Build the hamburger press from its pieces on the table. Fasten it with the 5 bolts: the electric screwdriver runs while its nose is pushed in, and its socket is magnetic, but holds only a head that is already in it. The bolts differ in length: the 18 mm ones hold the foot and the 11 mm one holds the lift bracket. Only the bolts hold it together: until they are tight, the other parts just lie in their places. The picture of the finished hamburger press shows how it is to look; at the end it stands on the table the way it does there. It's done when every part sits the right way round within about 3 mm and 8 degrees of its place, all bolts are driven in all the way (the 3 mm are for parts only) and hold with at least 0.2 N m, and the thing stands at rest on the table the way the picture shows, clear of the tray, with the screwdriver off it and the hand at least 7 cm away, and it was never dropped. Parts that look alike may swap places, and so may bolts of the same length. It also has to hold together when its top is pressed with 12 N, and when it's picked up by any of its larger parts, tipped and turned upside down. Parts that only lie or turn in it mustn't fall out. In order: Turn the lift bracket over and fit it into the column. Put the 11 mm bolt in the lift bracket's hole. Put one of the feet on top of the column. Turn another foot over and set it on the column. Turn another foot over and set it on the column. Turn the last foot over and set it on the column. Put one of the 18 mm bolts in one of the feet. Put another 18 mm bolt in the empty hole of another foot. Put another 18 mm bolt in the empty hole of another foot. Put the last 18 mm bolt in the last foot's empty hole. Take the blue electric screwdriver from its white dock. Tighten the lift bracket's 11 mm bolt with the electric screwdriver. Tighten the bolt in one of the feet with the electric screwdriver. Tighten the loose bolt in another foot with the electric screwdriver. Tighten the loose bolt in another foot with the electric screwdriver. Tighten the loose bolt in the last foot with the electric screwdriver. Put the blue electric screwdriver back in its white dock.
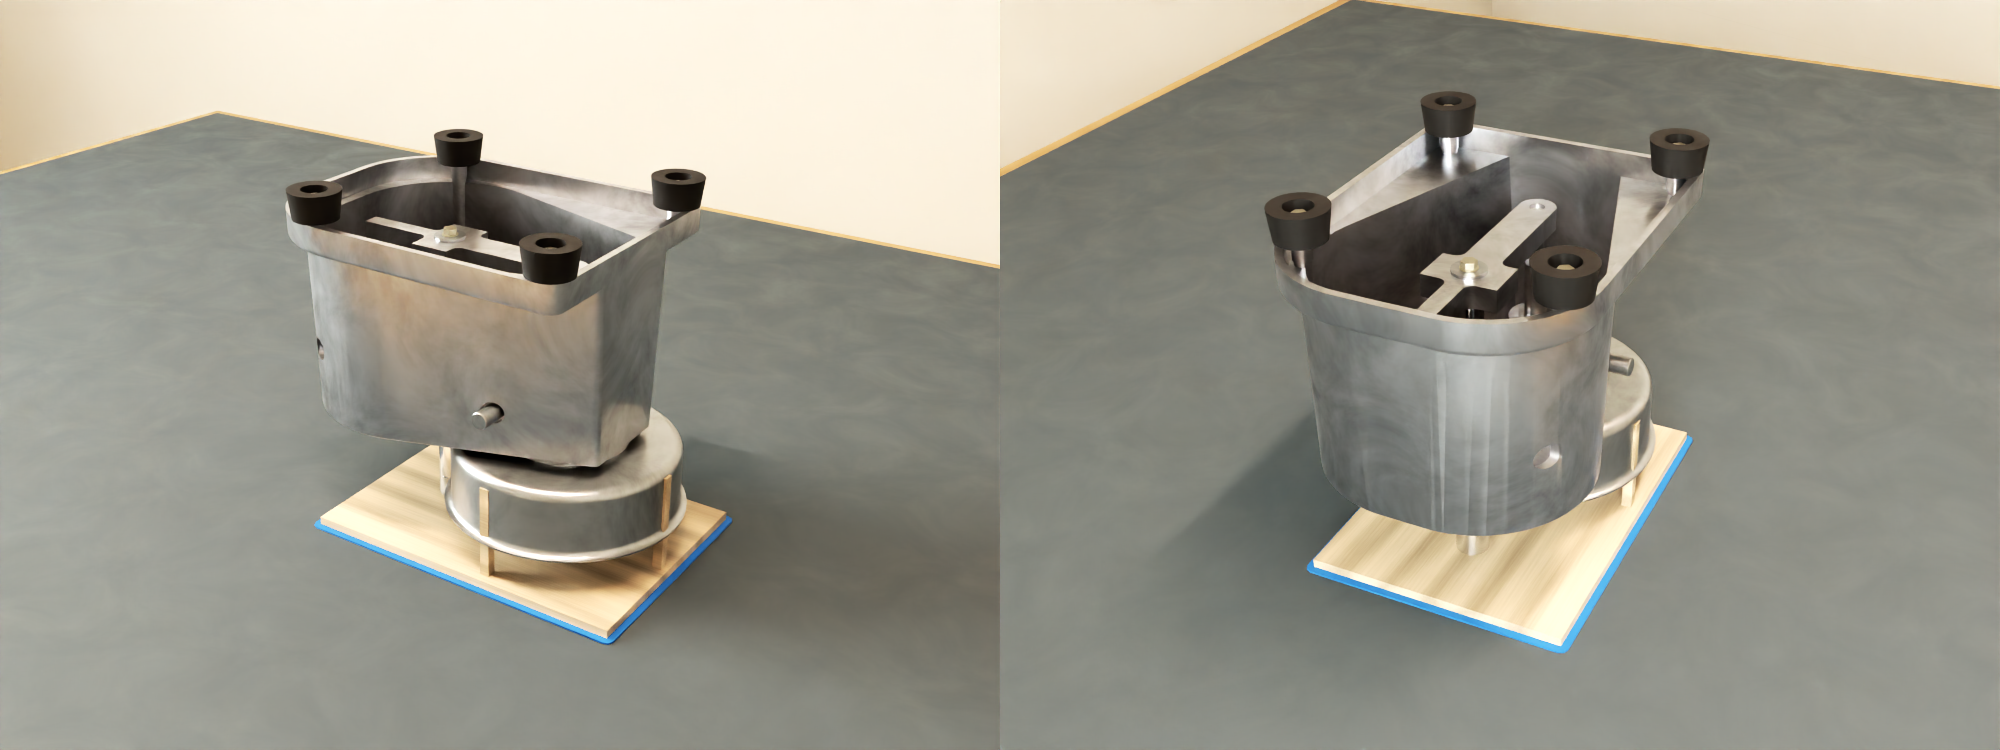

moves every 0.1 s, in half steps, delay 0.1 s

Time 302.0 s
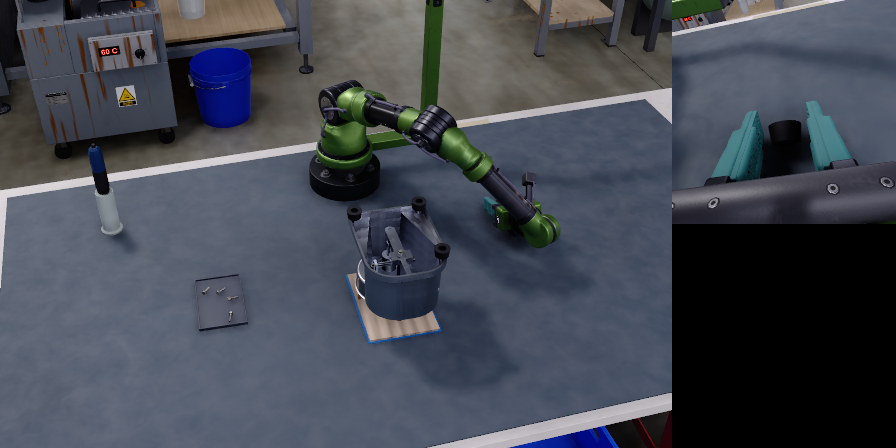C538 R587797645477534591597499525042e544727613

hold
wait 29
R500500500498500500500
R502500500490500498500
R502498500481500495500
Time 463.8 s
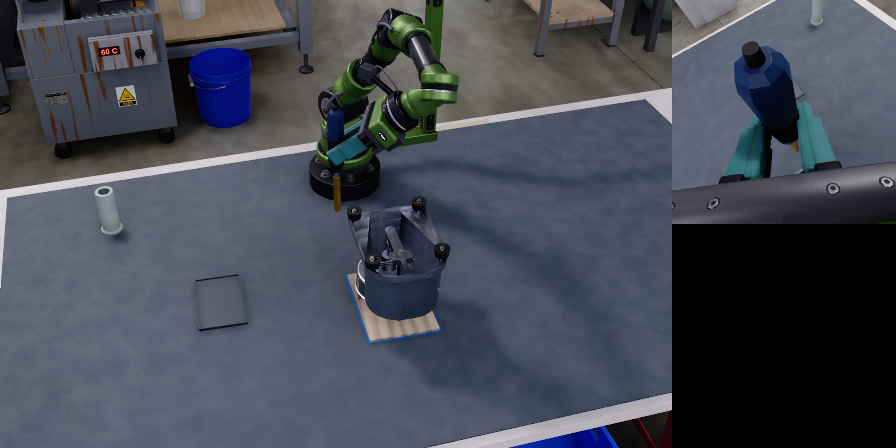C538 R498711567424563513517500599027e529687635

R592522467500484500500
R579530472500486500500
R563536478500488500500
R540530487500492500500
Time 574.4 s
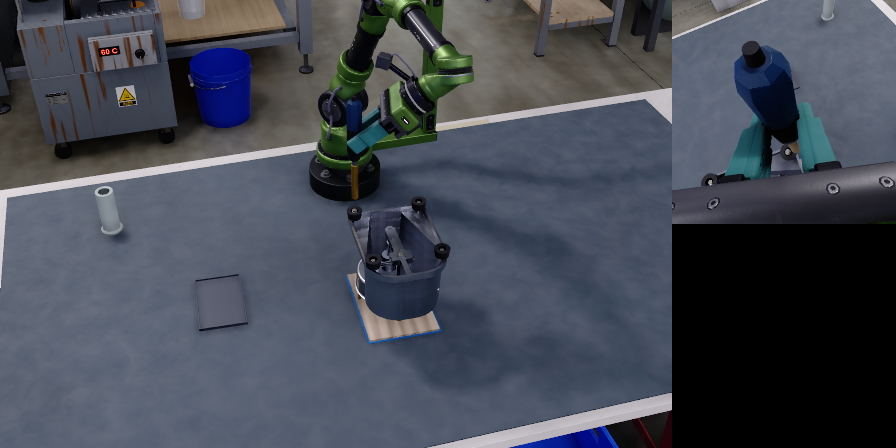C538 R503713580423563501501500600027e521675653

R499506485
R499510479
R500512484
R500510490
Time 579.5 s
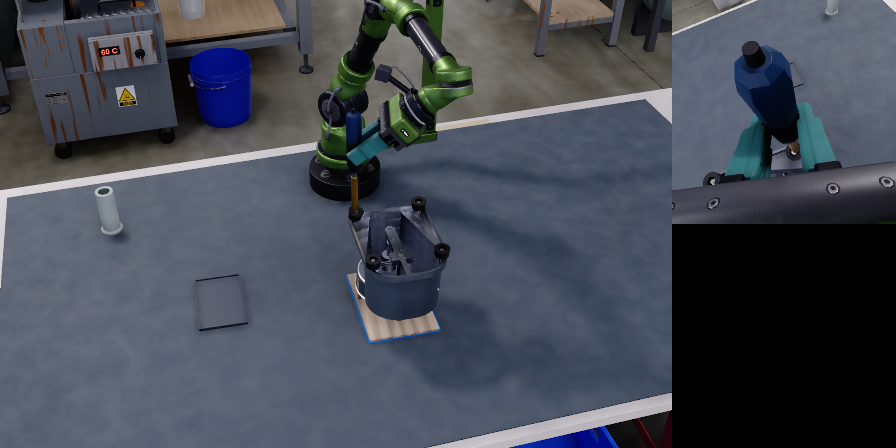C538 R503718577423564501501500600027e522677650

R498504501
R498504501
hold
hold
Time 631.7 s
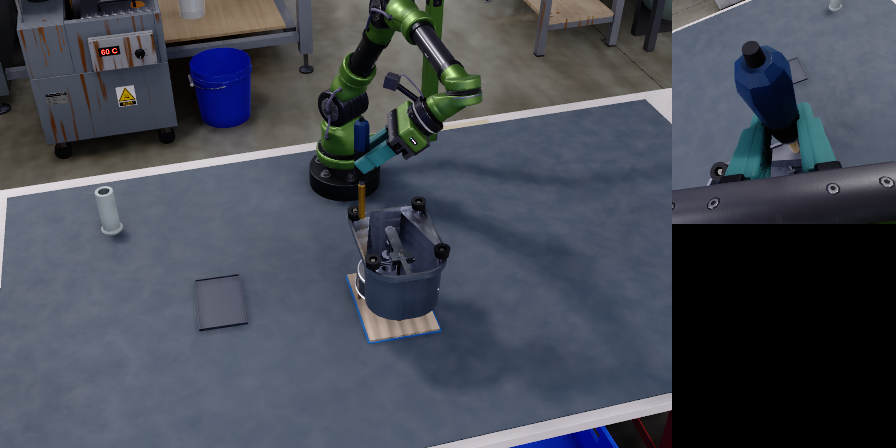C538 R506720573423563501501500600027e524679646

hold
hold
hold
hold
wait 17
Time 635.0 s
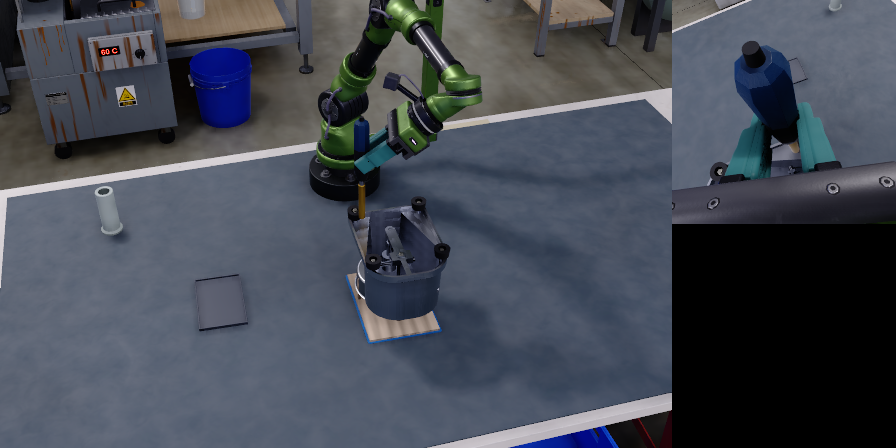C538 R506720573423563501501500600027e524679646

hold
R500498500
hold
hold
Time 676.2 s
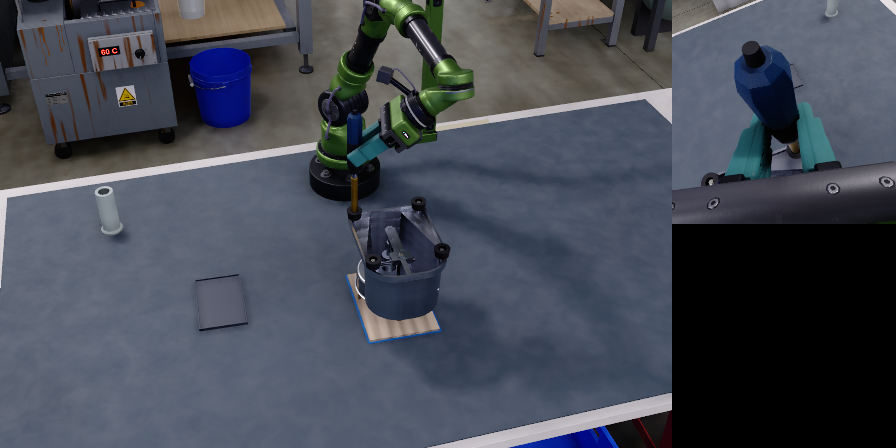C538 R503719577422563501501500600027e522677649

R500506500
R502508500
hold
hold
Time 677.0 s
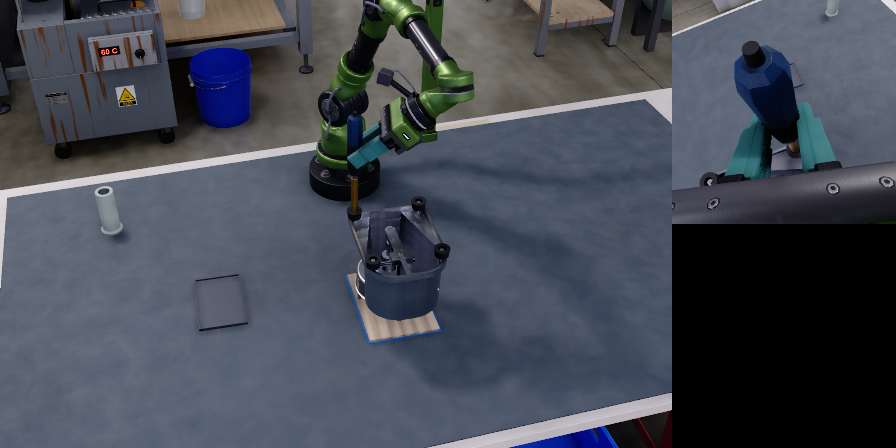C538 R503719577422563501501500600027e522677649

R502506500
R502508500
hold
hold
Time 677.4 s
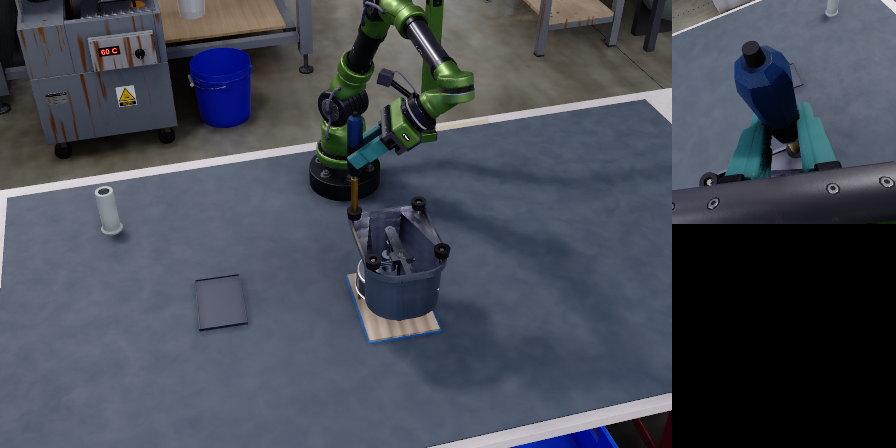C538 R503720577422562501501500600027e522677649

hold
R500508500
hold
hold
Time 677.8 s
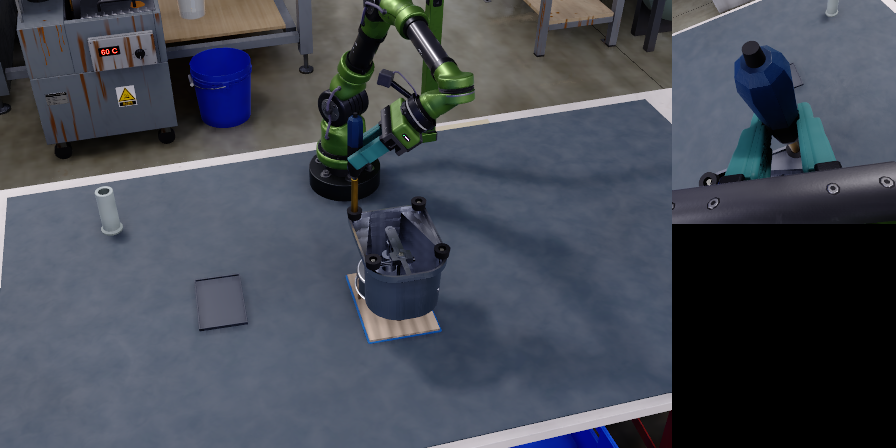C538 R503720577422562501501500600027e522677649

hold
hold
R502508500
hold
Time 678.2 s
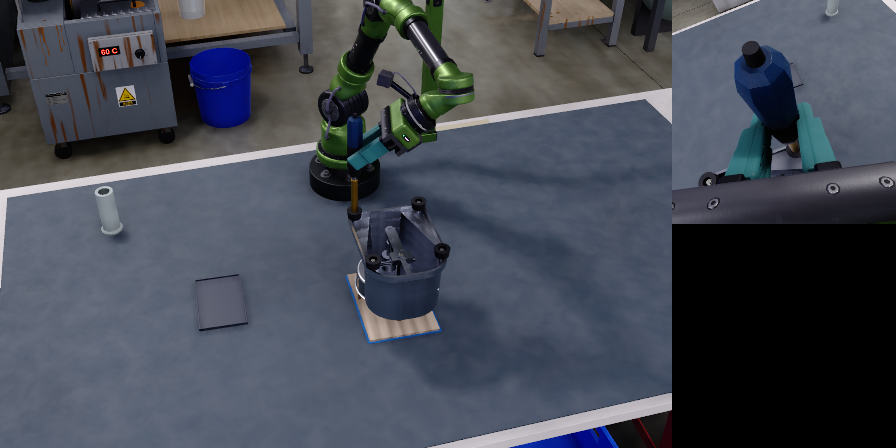C538 R503720577422562501501500600027e522677649

hold
hold
hold
R500508500
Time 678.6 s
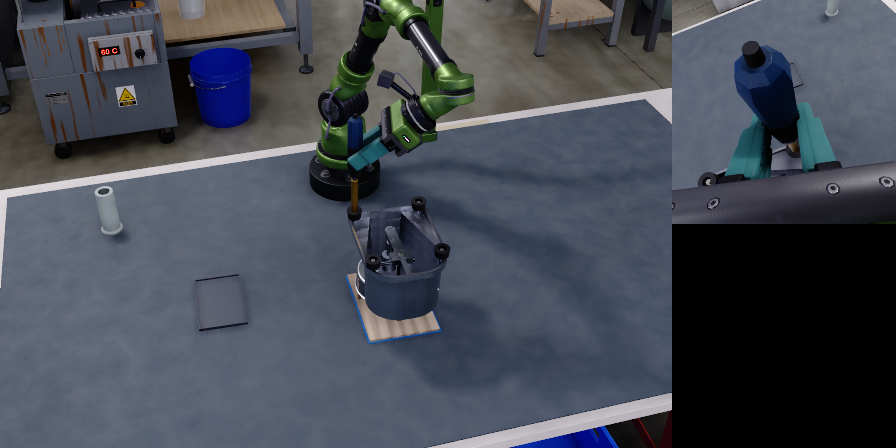C538 R503720577422562501501500600027e522677649

hold
hold
hold
R502508500
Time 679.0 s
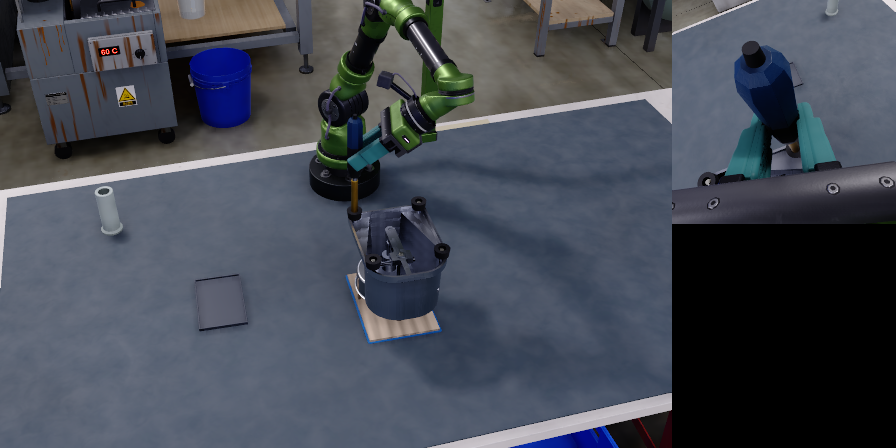C538 R503721577422562501501499600027e522677649

hold
hold
hold
hold
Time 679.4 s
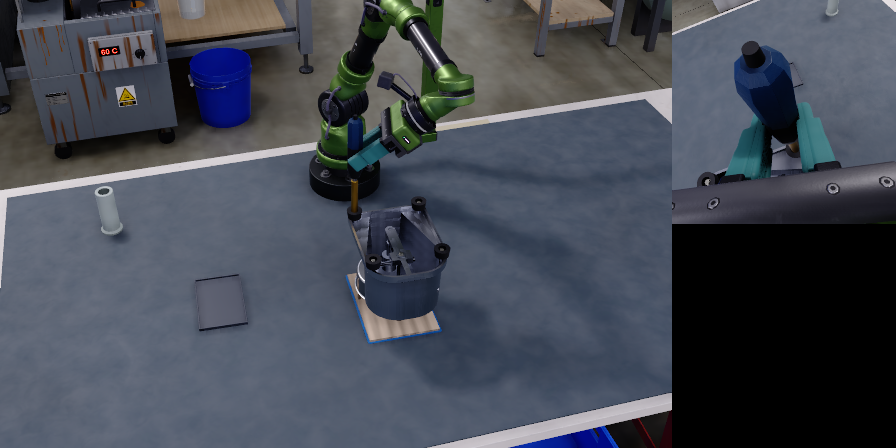C538 R503721577422562500500499600027e522677649

hold
hold
hold
hold
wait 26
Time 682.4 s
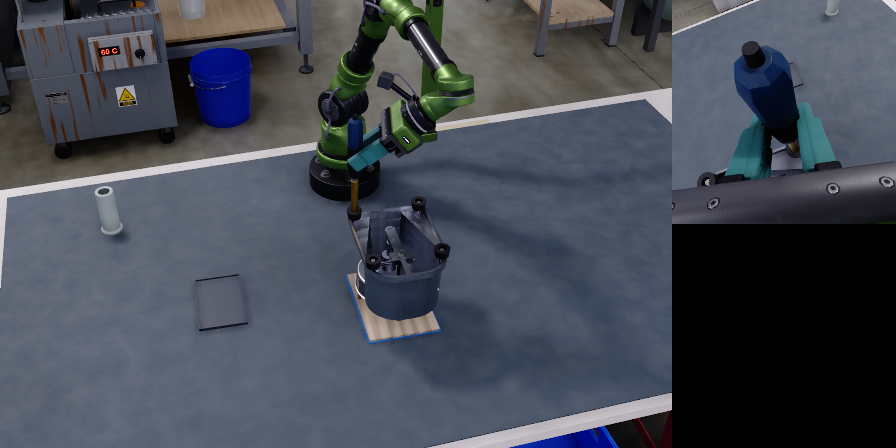C538 R503721577422562501501500600027e522677649

hold
hold
hold
hold
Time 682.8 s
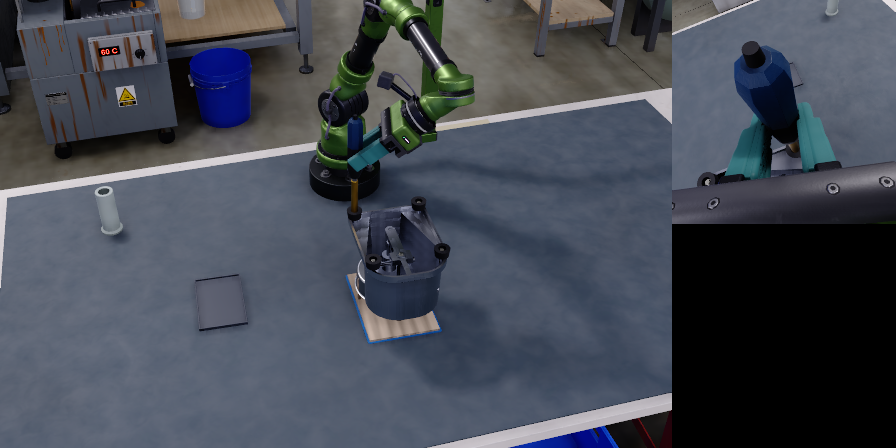C538 R503721577422562501501500600027e522677649

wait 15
R500496500
R500478500
R495460497
R483444492500502498500
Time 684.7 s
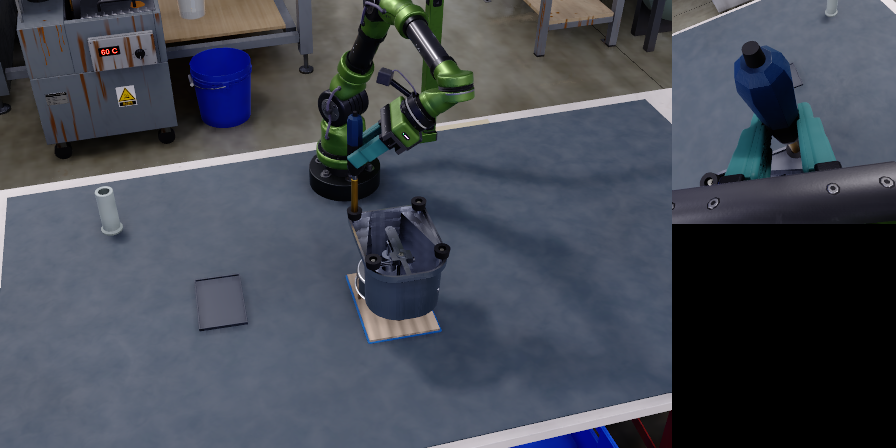C538 R503718577422563501501500600027e522677649

R454446485500506500500
R423458479500508502500
R404470479500510502500
R400478480500510502500
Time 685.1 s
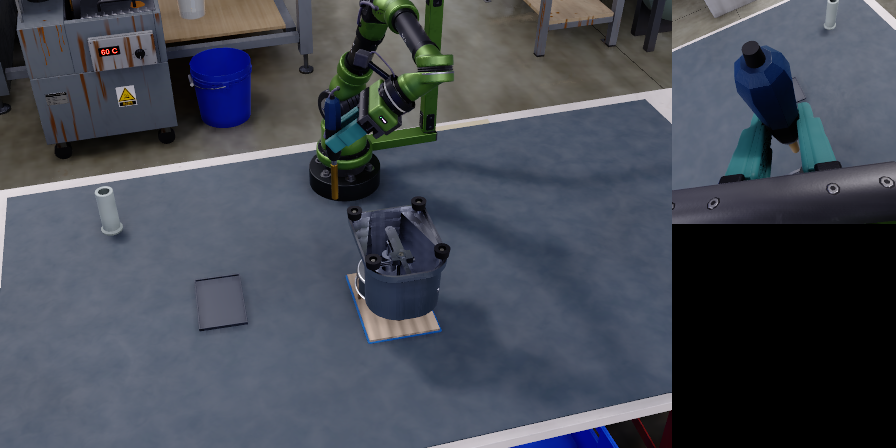C538 R491708573423563505506499600027e520677647

R399484484498508500500
R397490491498508500500
R396496497500508502500
R397500501500508502500
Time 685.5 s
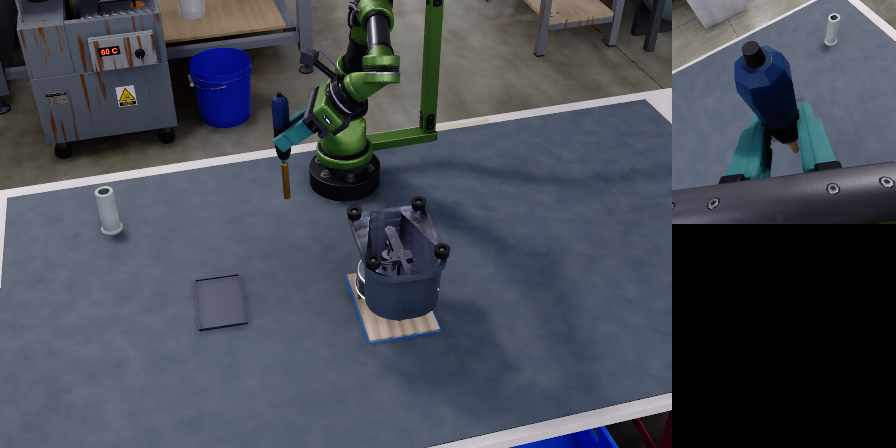C538 R469705571424564510513500599027e515678643

R399504508500510500500
R402508515500510500500
R402510521500508502500
R401510527500508502500
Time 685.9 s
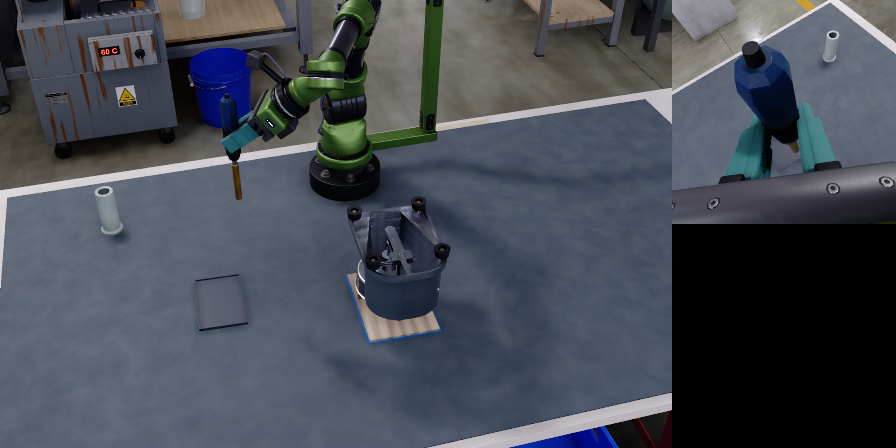C538 R446707573424564516520499598027e509678639

R401508533500508500500
R402506538500508500500
R403506542500510502500
R408508549500510502500
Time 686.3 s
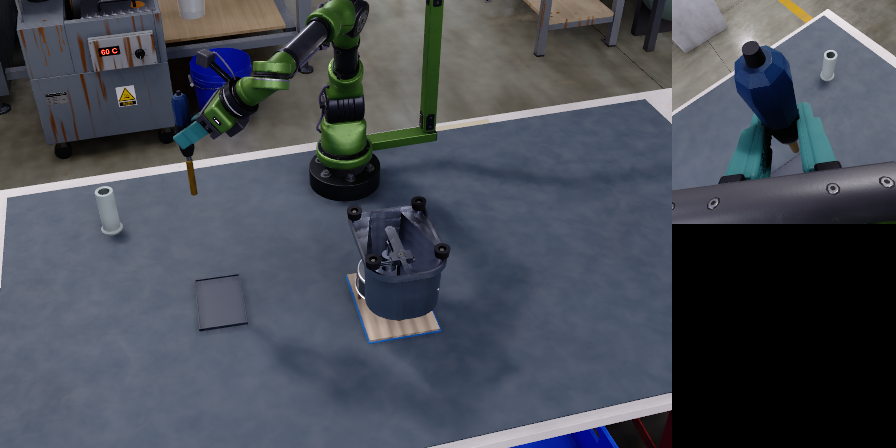C538 R424709580425563520526500596027e502678639

R411512550500508500500
R414512549500508500500
R415516551500510500500
R418520558500510502500
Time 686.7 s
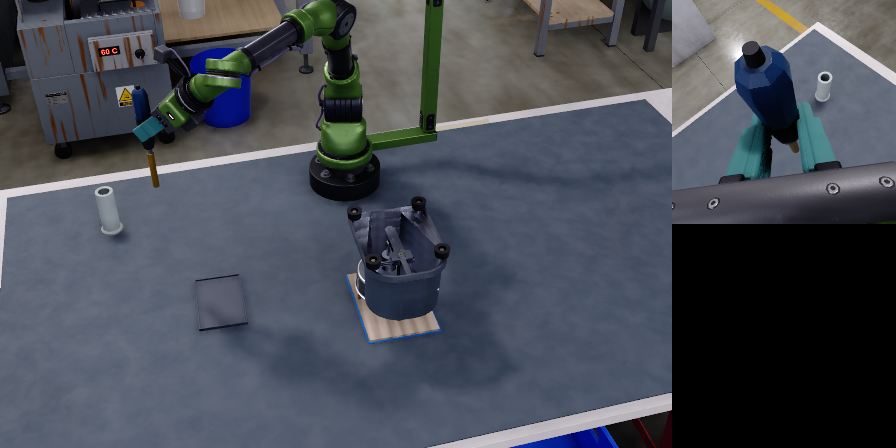C538 R405712591427563526533500594027e495678638

R420526565500508502500
R425528570500508500500
R429530571500510500500
R431532572500510500500
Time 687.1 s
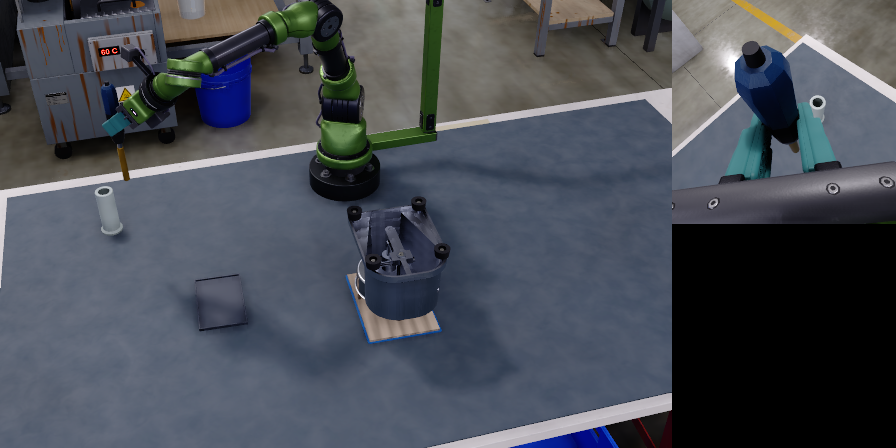C538 R387718606429564531540500592027e488679639

R435538573500508500500
R440546576500508502500
R447556573500510502500
R454562569502510500500
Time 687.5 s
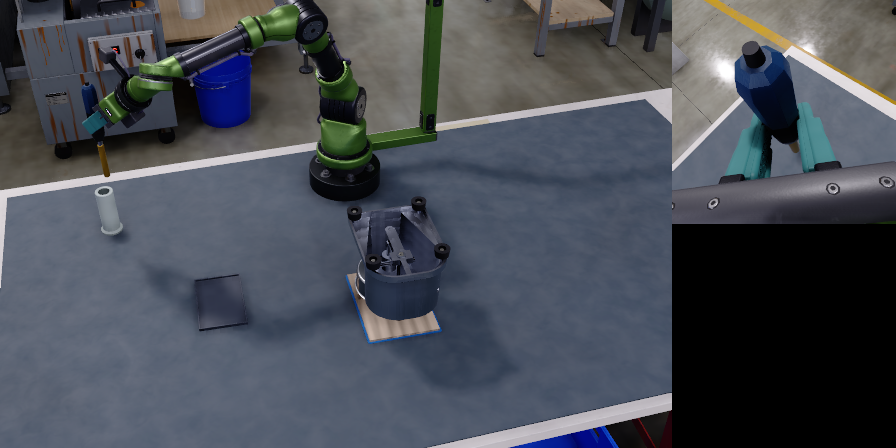C538 R373727622431563535546501589027e481680639

R470566548502508500500
R484572523500504500500
R494574507
R498574501
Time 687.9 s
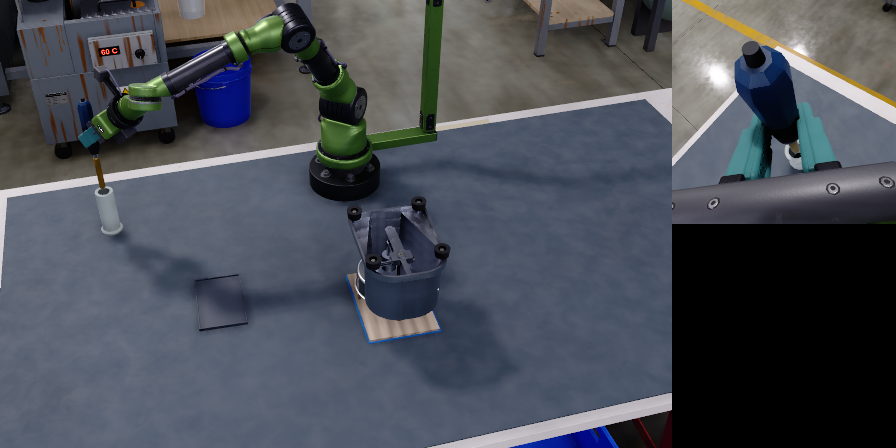C538 R367743631433563539550500586027e476684636

R498568500
R500560500
R504550499
R505542497
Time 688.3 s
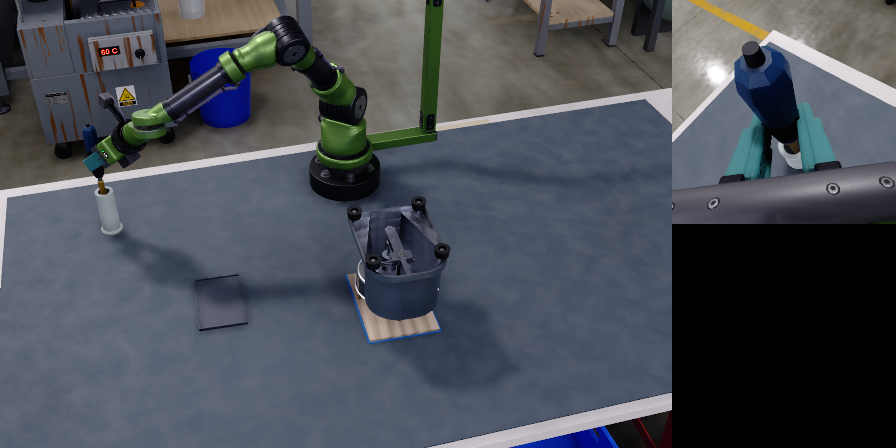C538 R367757631433563539550500586027e473688631

R504536499
R502530499
R500522500
R500516500
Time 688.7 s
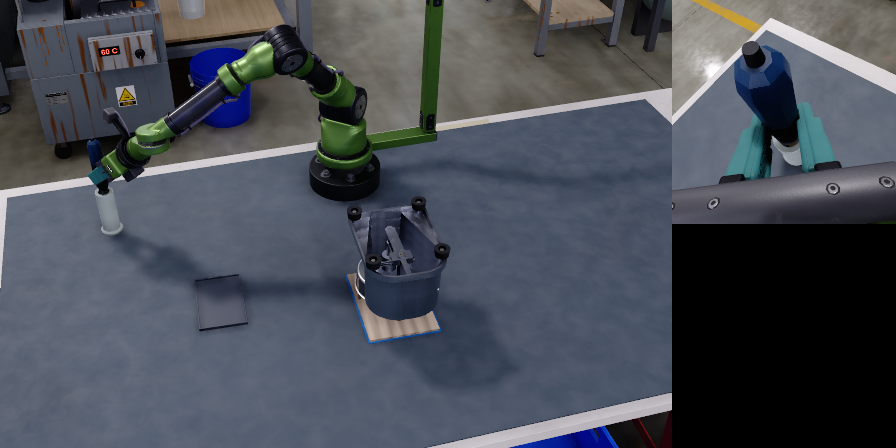C538 R367765631433563539550500586027e472691628

R502512500
R500510498500502500521
R500506500
R500502500500500500500
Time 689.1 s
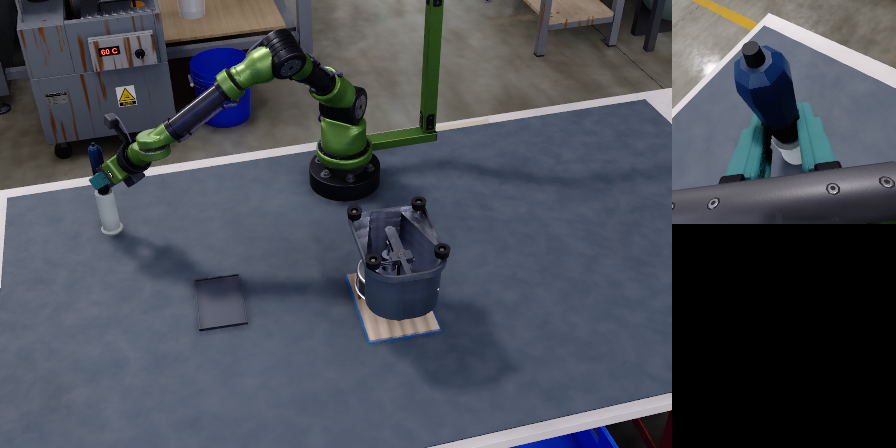C538 R367768630433564539551500586027e471693627

hold
hold
hold
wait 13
R505498497
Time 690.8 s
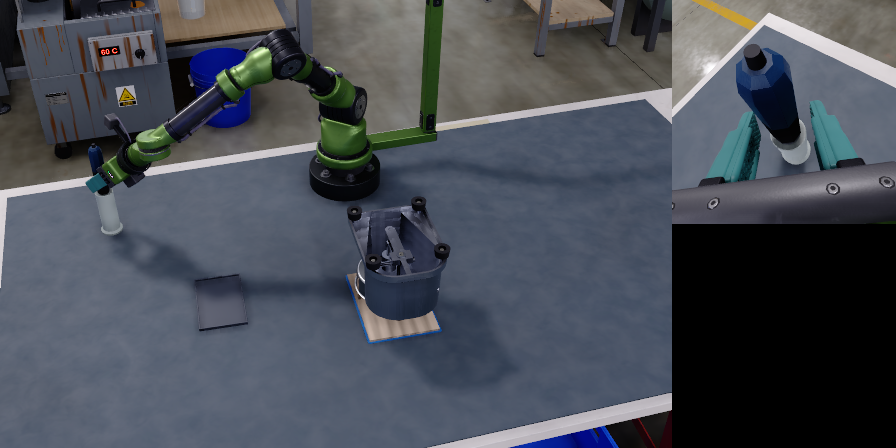C538 R368768631433564539551500586048e471693627

R515496491
R524492485
R529486480
R531478481
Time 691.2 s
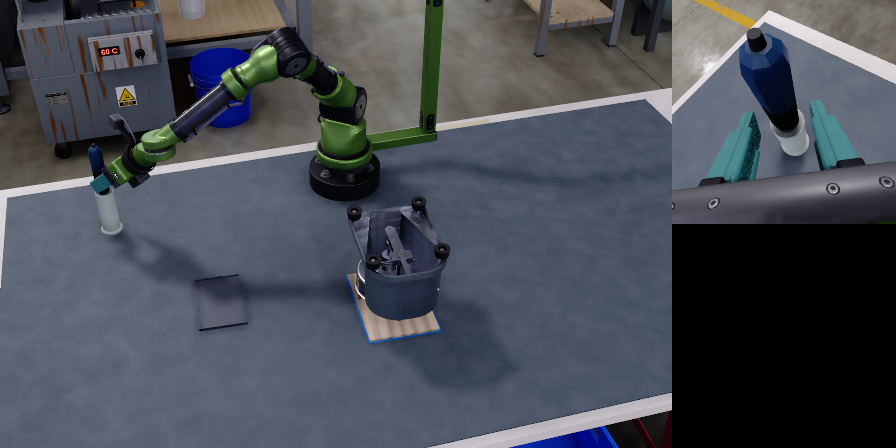C538 R371767628433564539551500586048e473692627

R533472483
R526476488
R516482492
R510490494
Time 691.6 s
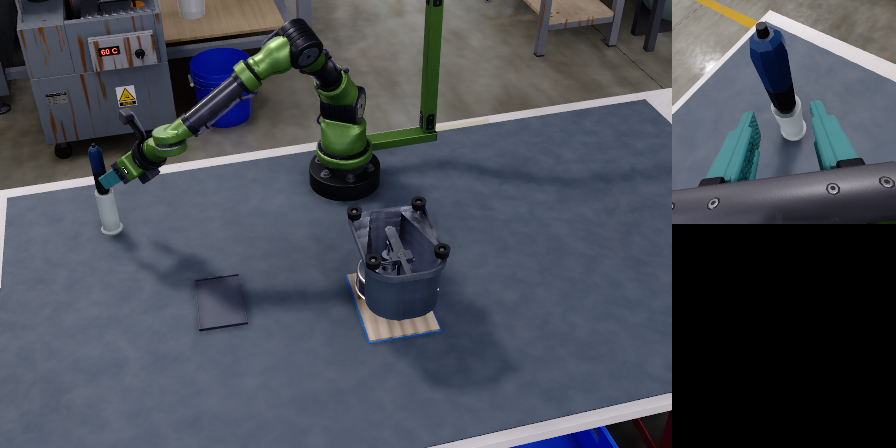C538 R377761625433563539551500586048e479688628

hold
hold
hold
R500500500
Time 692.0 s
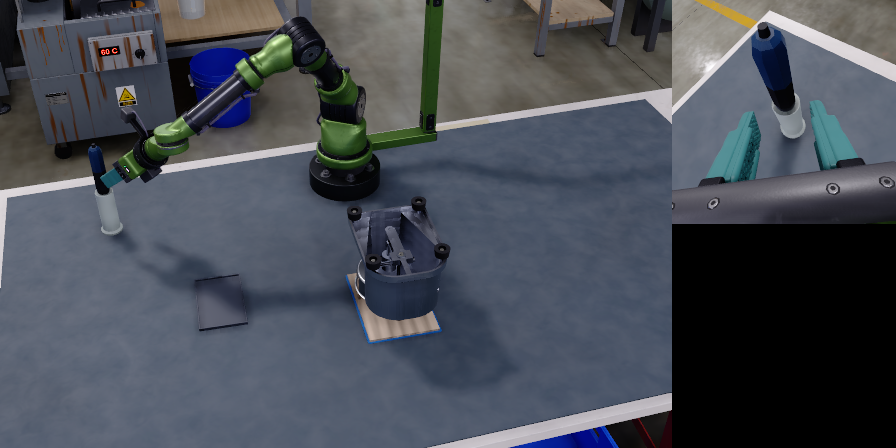C538 R378761624433563539551500586048e480687629

hold
hold
hold
hold
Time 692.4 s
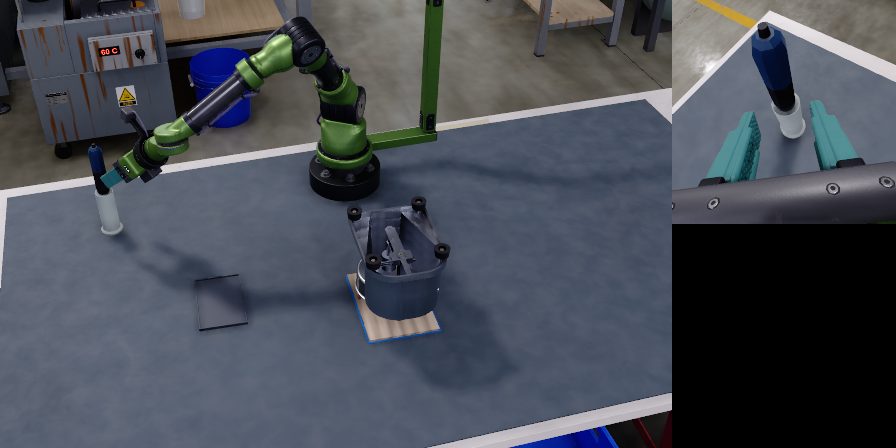C538 R378760624433563539551500586048e480687629

hold
hold
hold
hold
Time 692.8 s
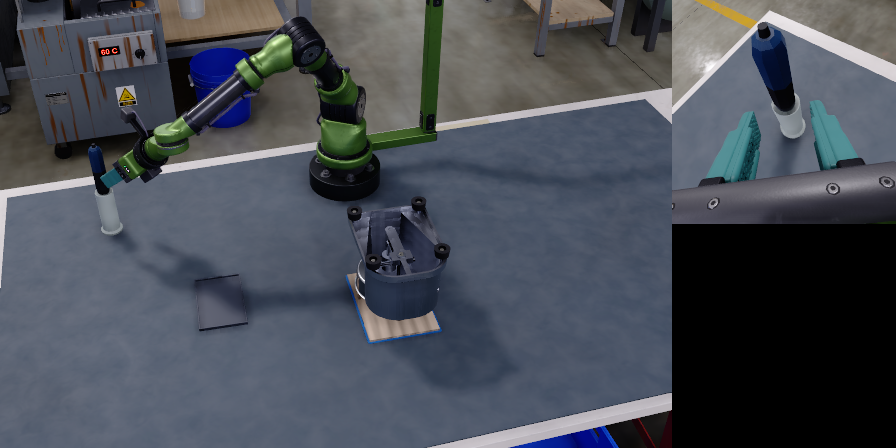C538 R378760624433563539551500586048e480687629

done
